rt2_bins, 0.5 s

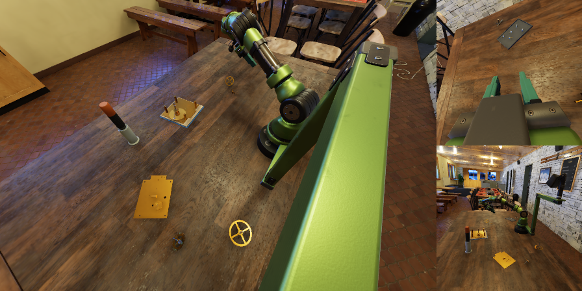R 301 -365 122, -74 -20 -64, -9 98 -20, 44. Camera 19 441 534, 30 -46 -83, -84 -55 0

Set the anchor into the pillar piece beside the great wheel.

0 53 82 121 121 123 70 136
